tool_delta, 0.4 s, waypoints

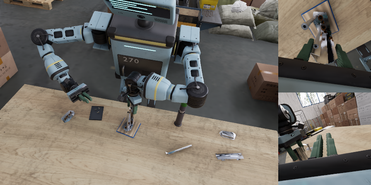R -205 785 781, 69 -18 -70, -69 13 -72, 10. L 28 868 813, 1 100 1, -49 -1 87, 54. Base. Camera 1007, 5 67 74, 100 -8 0

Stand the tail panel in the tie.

R500500500 L500500501500500500515
